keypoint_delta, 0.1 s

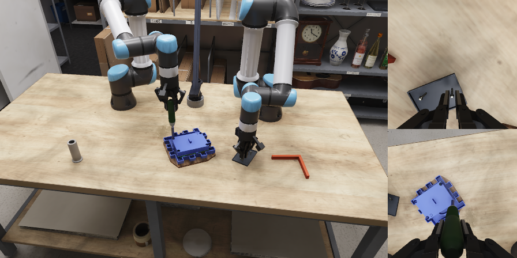R -100 671 1055, 1 100 -1, -96 1 26, 30. L 220 866 963, 0 100 1, -82 0 -58, 11. Camera 917, 0 60 80, 100 0 0

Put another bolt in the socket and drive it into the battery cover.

R500505500481500505519500495 L500500500500500500500500500
